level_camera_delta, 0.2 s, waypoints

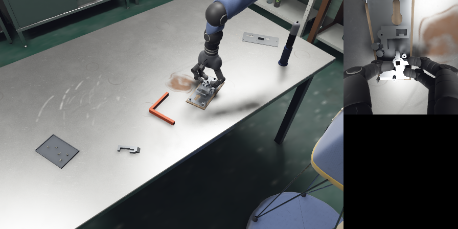R 166 982 1047, -1 100 0, -80 0 60, 25, tips 0 -27 159, 15 24 161, -15 17 159. Base. Camera 997, 0 76 65, 100 0 0

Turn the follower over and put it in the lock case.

R500501499500502500485t500504498i500492496m500501500 B500500500
